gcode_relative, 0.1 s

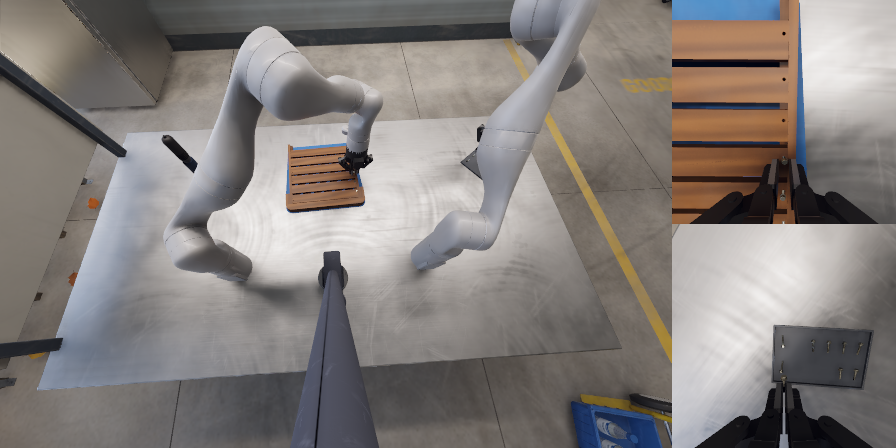R 455 -609 91, 3 5 -100, -77 -63 -5, 2. L 406 -106 59, 0 0 -100, 5 -100 0, 11. Camera -104 -3 800, 36 -2 -93, -6 -100 0

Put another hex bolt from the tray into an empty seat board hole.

T1 G91 G1 X-2.2 Y18.2 Z5.6 A1.8 B-0.7 C5.7 S0.0
T2 G91 G1 X0.0 Y0.1 Z3.4 A0.0 B0.0 C0.0 S19.7
